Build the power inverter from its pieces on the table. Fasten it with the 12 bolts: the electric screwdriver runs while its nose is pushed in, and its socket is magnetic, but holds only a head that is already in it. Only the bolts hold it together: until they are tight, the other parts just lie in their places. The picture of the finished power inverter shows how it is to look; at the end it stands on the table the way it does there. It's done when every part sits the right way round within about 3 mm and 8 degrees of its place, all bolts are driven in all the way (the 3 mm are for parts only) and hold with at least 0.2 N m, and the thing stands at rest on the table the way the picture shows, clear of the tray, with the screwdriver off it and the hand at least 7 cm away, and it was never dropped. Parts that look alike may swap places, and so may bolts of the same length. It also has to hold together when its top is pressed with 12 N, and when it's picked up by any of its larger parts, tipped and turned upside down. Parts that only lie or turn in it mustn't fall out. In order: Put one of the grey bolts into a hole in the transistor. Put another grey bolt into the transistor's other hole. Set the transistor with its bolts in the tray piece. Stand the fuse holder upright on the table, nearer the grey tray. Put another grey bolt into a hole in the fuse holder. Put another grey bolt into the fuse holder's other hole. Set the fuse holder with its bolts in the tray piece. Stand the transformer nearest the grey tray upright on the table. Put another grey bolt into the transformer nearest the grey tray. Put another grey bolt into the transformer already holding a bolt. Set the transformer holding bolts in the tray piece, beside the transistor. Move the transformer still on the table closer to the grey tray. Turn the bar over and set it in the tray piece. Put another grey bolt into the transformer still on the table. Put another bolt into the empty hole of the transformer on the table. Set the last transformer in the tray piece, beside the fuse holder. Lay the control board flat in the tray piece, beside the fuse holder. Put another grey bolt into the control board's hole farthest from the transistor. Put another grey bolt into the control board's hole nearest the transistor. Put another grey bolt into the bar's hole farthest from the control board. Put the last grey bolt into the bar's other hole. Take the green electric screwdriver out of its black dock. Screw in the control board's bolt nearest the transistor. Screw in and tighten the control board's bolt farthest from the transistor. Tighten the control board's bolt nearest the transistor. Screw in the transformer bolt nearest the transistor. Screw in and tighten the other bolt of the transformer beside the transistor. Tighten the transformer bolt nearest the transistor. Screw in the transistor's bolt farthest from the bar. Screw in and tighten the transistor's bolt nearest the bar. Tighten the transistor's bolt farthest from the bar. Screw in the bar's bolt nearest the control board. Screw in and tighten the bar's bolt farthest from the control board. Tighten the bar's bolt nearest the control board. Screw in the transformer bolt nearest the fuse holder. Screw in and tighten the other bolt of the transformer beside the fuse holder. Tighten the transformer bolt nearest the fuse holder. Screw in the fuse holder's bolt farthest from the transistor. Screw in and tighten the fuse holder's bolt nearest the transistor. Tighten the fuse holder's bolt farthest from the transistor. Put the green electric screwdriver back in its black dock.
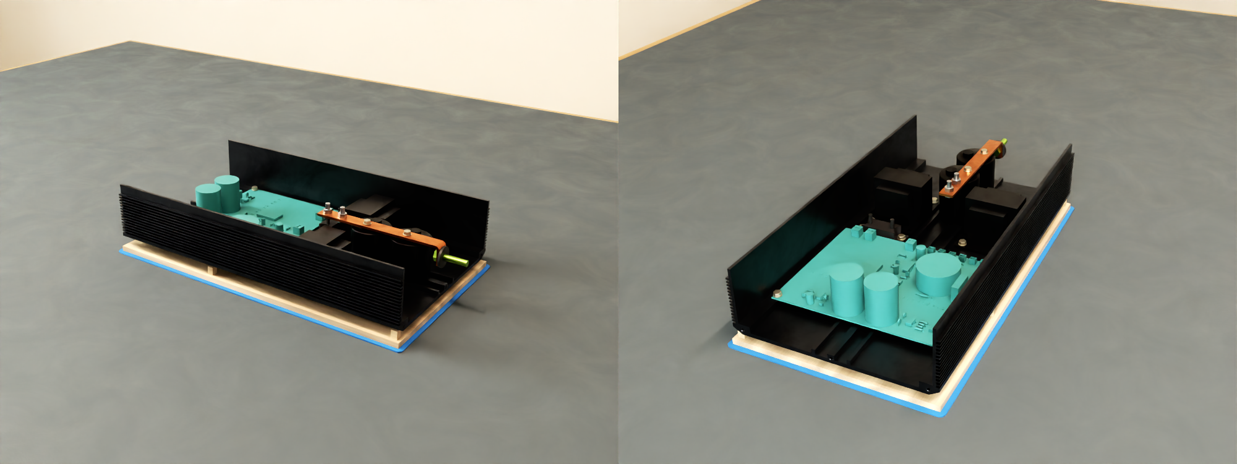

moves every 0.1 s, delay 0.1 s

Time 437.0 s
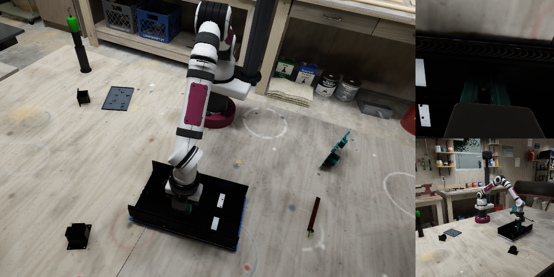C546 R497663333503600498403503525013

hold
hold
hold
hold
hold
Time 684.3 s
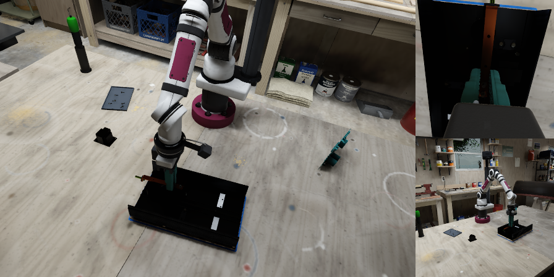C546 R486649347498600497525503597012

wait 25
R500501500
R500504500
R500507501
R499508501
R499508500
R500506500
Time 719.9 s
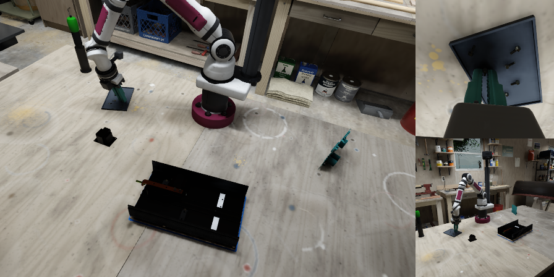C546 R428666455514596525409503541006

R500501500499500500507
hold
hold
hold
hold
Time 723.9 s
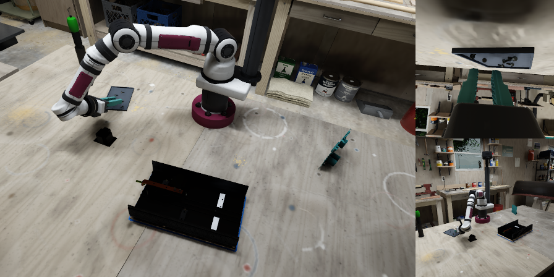C546 R426661448535548581408502539017

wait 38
R500500500500500500496
R501501502
R502502504
R503504507500501500506
R504505509
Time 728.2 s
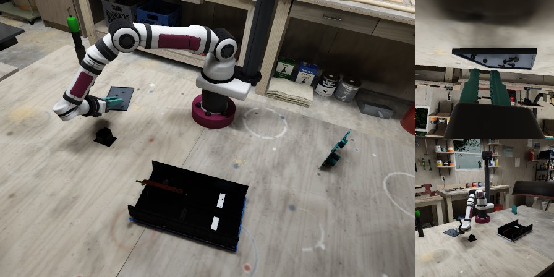C546 R426661450535548581408502539013

R504506510500501500500
R503506509500501500500
R503506507
R502505504
R501503502
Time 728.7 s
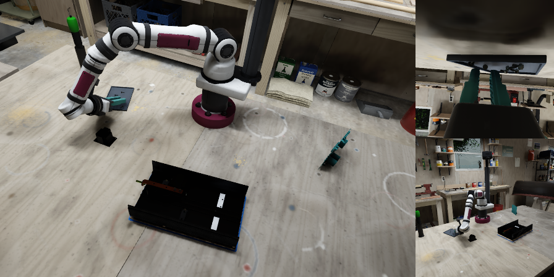C546 R428665454536548580409502540013

R500502502
R500501501
hold
R500500500500501500487
R500500500
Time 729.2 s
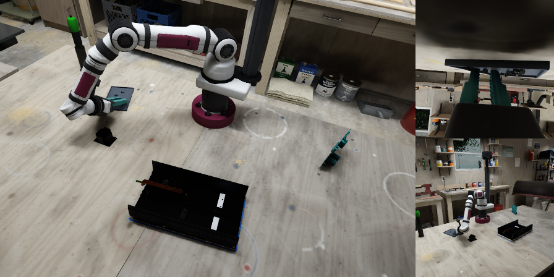C546 R428665455536548580409502541013

R500500500500500500500
hold
hold
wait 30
R500499500
R500497500
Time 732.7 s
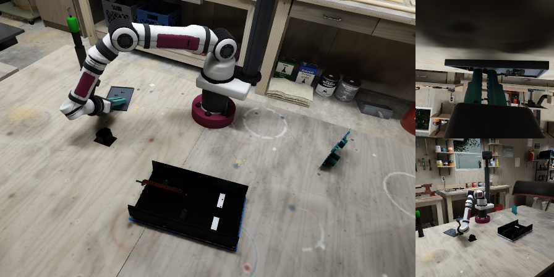C546 R428665455537548580409502541006

R500495499499500500500
R499493494494498499500
R498491488487496498500
R496492481478494497500
R495493474471492496500
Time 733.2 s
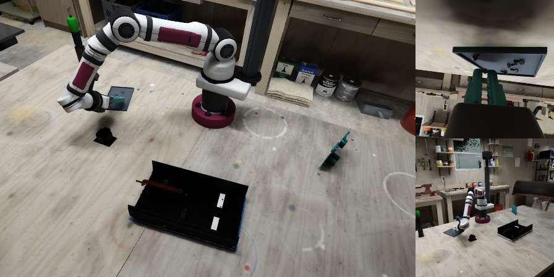C546 R427661450533561572407511534006

R494495469466489496500
R493497466463487496500
R493498465462487496500
R493499466463486496500
R493500467464485497500
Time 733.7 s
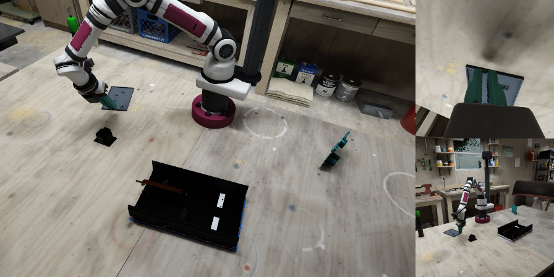C546 R424659433526592528404528498006

R493501467465485498500
R493501469466486499500
R494501470467487500500
R495502473470488500500
R495503476474489500500
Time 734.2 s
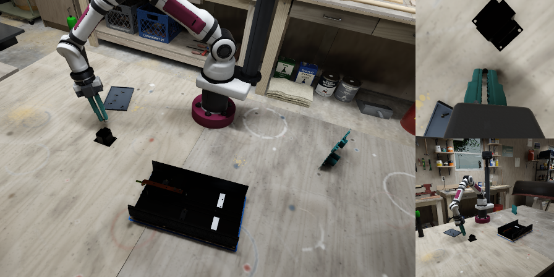C546 R420660418527594479410516460006

R496503482480492500500
R498502488487495500500
R499501494493498500500
R500500498
hold
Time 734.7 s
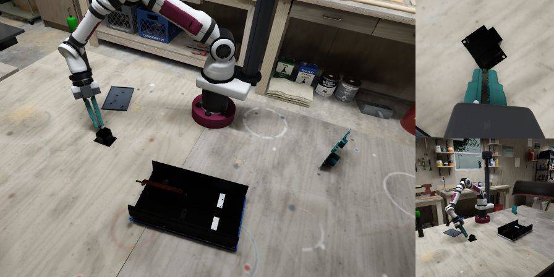C546 R419660412529588462414506450006

hold
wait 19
R500502500500500501500
R501505499
R501507499499500501500
R501508499
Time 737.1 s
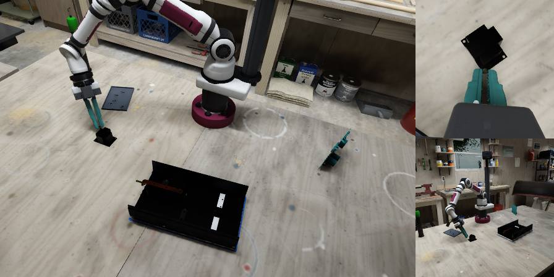C546 R419662412528588462414506450006

R501508499499500501500
R501507498
R500504499
R500502500
hold
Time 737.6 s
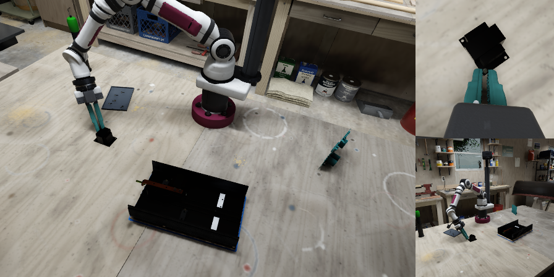C546 R420665412527588461414504450006

R500501500
R500501500
hold
R501501501
hold
R500502501
